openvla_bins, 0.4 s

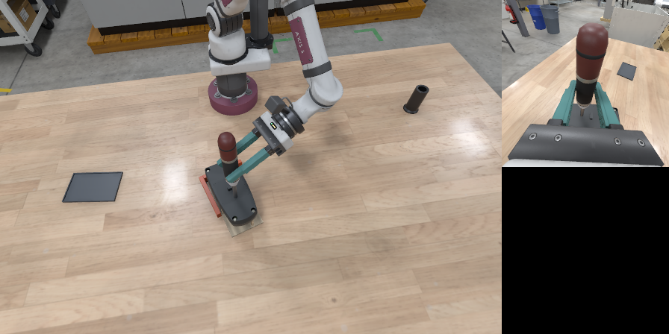R -47 4 587, -78 61 13, -48 -72 50, 34. Camera 697, -3 -56 -83

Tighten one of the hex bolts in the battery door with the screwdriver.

128 129 130 128 128 128 0
